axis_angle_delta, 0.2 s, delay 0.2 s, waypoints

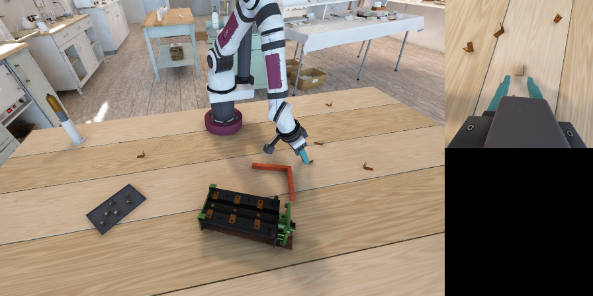R 308 222 37, -8 50 -86, 99 16 0, 37. Camera 762 -117 539, -74 10 -66, 17 98 -4

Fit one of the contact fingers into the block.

position: -0.1 0.4 -1.4; rotation: -0.01 -0.36 0.93 0.5
